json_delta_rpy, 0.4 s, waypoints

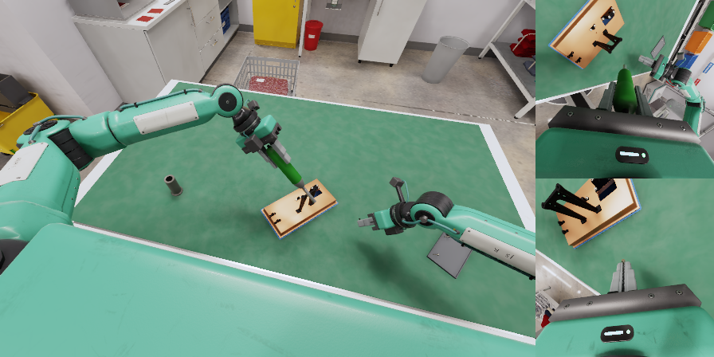R 475 -211 114, 12 45 -88, 53 -78 -33, 2. L 509 74 304, -12 -67 -74, 2 -74 67, 33. Base. Camera 125 17 772, 56 13 -82, 23 -97 0

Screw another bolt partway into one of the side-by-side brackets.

{"right": {"position": {"x": -7.9, "y": 67.0, "z": 15.4}, "rotation": {"roll": -1.8, "pitch": -15.1, "yaw": 26.6}, "grip": 0.00}, "left": {"position": {"x": -13.5, "y": -2.3, "z": -9.9}, "rotation": {"roll": -2.4, "pitch": -1.0, "yaw": -0.8}, "grip": 0.21}}
